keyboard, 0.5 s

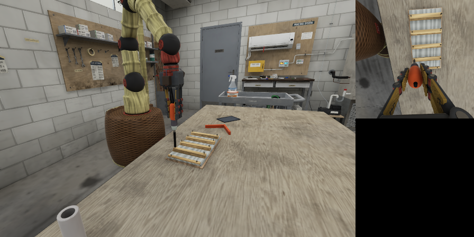R -24 186 679, 2 100 -1, 87 -2 -49, 34. Base. Camera 1141, -1 29 96, 100 3 0

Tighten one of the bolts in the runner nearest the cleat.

> x10
